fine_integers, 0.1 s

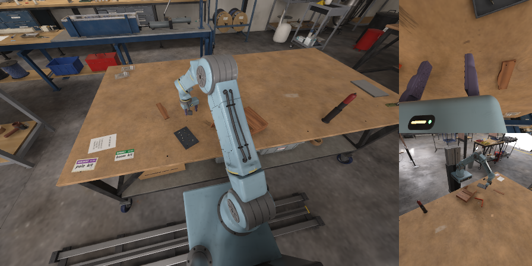R 621 129 91, 0 0 -100, -32 95 0, 59. Base. Camera 13 170 675, 60 -12 -79, -20 -98 0
62057,12860,9107,5138,-30950,31,5863,0,0,0

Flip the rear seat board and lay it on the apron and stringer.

63887,17891,9058,5258,-30967,-78,5864,0,-3,0
